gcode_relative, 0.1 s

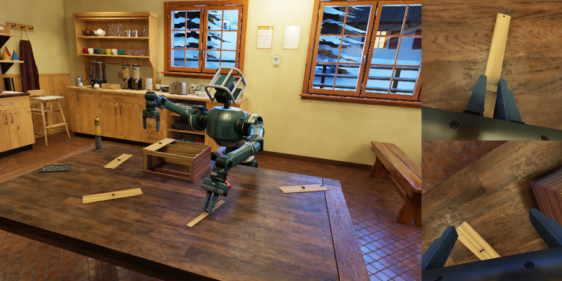R 372 -360 953, 0 1 -100, 1 100 1, 108. L 746 344 783, 55 -1 -84, -1 -100 0, 17. Base. Camera 1606 895 1369, -81 -52 -27, -55 83 5

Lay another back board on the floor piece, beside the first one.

T1 G91 G1 X7.5 Y-7.6 Z-6.0 A0.0 B0.0 C-3.6 S93.5
T2 G91 G1 X-1.7 Y-3.7 Z13.7 A0.0 B0.0 C0.0 S0.0
